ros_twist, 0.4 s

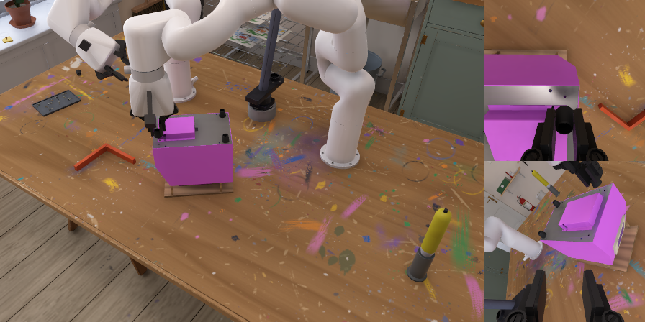R 379 -244 285, 2 94 -33, 68 -26 -69, 34. L 493 -26 248, -1 -1 -100, 63 -77 0, 16. Camera 1132 648 928, -63 -41 -66, -55 84 1

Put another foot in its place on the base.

right_twist: {linear: {x: -0.069, y: -0.192, z: -0.057}, angular: {x: -0.47, y: 1.04, z: -0.52}}
right_gripper: {position: 0.034}
left_twist: {linear: {x: 0.001, y: 0.002, z: -0.003}, angular: {x: 0.00, y: 0.00, z: 0.00}}
left_gripper: {position: 0.000}
